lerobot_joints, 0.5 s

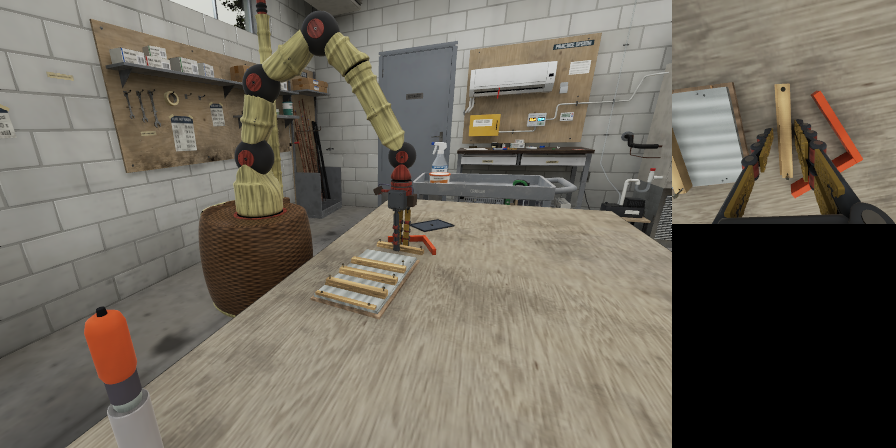R joints -12 13 35 104 0 29 21, 501 105 785, 0 0 -100, 16 99 0, 35. Torso joints 137. Base. Camera 712 -817 1141, -41 86 -29, 91 42 -3
{"j1.pos": -12.5, "j2.pos": 12.9, "j3.pos": 34.6, "j4.pos": 103.5, "j5.pos": 0.2, "j6.pos": 28.9, "j7.pos": 21.3, "grip.pos": 26, "t1.pos": 136.8, "forward.pos": 0.0, "left.pos": 0.0, "turn_left.pos": 0.0}

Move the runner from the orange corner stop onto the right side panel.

{"j1.pos": -12.5, "j2.pos": 13.1, "j3.pos": 34.8, "j4.pos": 103.4, "j5.pos": 0.0, "j6.pos": 28.6, "j7.pos": 21.5, "grip.pos": 13, "t1.pos": 136.8, "forward.pos": 0.0, "left.pos": 0.0, "turn_left.pos": 0.0}
